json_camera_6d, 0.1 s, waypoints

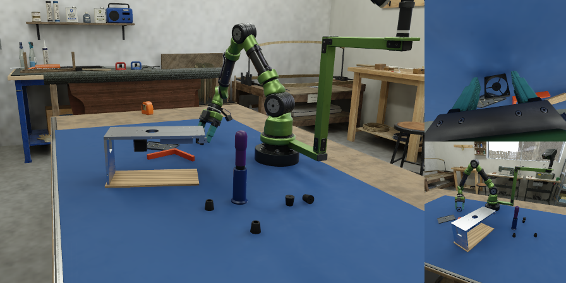R -42 -17 1699, -38 92 -7, 63 21 -75, 64. Camera 473, 1 -96 -27
{"arm": {"position": [-0.042, -0.017, 1.699], "rotation": [0.674, 0.329, 0.661, 0.630, 0.210, -0.747], "gripper": 0.064}}

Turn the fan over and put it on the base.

{"arm": {"position": [-0.047, -0.019, 1.694], "rotation": [0.736, 0.139, 0.662, 0.631, 0.211, -0.746], "gripper": 0.064}}
